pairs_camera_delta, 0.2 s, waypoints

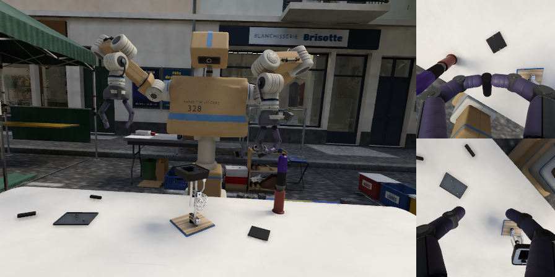R -356 -55 823, -4 99 14, 79 -5 61, 59, tips 0 -38 146, 0 37 146. L 204 53 707, 1 100 7, -80 5 -60, 9, tips 0 14 129, 0 -11 130. Base. Camera 409, 4 -99 -14

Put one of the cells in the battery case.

R: position x=+0 y=+0 z=+1 rotation rx=+0.0 ry=+0.0 rz=+0.1 grip=+1 thumb thumb_x=+0 thumb_y=+0 thumb_z=+0 index index_x=+0 index_y=+0 index_z=+0 | L: position x=+0 y=-1 z=+1 rotation rx=+0.0 ry=+0.0 rz=+0.1 grip=-9 thumb thumb_x=+0 thumb_y=-4 thumb_z=-2 index index_x=+0 index_y=+7 index_z=-3 | base forward=+0 left=-60 turn_left=+0.0
